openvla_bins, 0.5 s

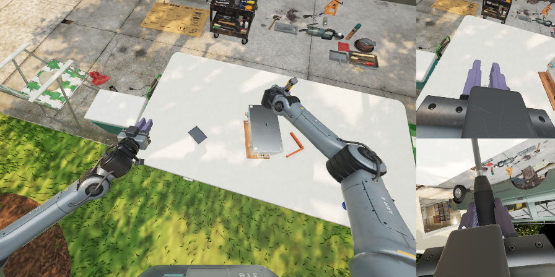R 391 -238 812, 61 -34 71, -69 -68 26, 30. L -247 -64 638, 17 -68 72, 98 17 -6, 18. Base. Head 0 69. Camera 1759, 0 -36 -93

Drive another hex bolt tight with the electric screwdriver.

128 128 128 128 128 128 1 128 128 128 128 128 128 49 128 128 128 128 128
